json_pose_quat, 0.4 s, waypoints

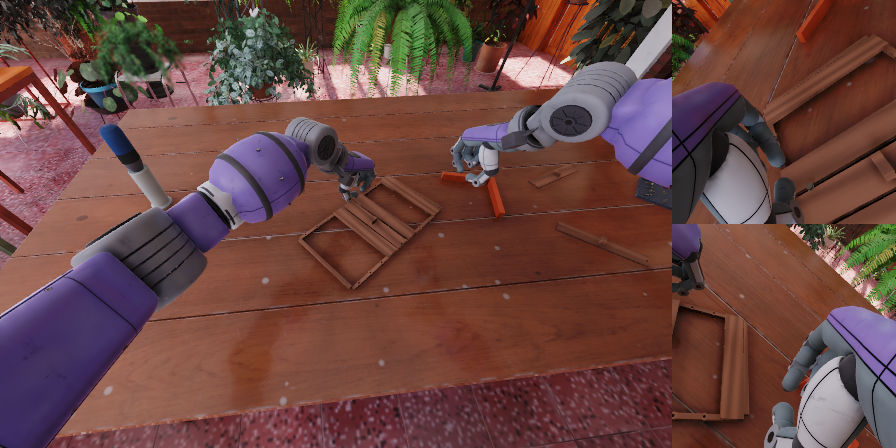R 571 -297 133, 0 0 -100, 98 21 0, 5, tips 17 33 107, 18 61 108, 7 44 74, -10 40 66. L 639 -98 38, 4 -5 -100, -63 78 -6, 4, tips 18 -33 106, 18 -61 107, 7 -44 74, -10 -40 65. Base. Head -5 50. Camera 182 -6 479, 64 -5 -77, -8 -100 0
{"right": {"position": [0.571, -0.297, 0.133], "rotation": [0.001, 0.628, 0.778, 0.001], "gripper": 0.005, "thumb": [0.017, 0.033, 0.107], "index": [0.018, 0.061, 0.108], "middle": [0.007, 0.044, 0.074], "ring": [-0.010, 0.040, 0.066]}, "left": {"position": [0.639, -0.098, 0.038], "rotation": [0.009, -0.333, 0.942, -0.028], "gripper": 0.004, "thumb": [0.018, -0.033, 0.106], "index": [0.018, -0.061, 0.107], "middle": [0.007, -0.044, 0.074], "ring": [-0.010, -0.040, 0.065]}, "base": [0.000, 0.000, 0.000], "head": [-0.084, 0.873]}

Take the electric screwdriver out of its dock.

{"left": {"position": [0.639, -0.098, 0.073], "middle": [0.007, -0.043, 0.073], "ring": [-0.010, -0.040, 0.066]}, "head": [-0.086, 0.872]}
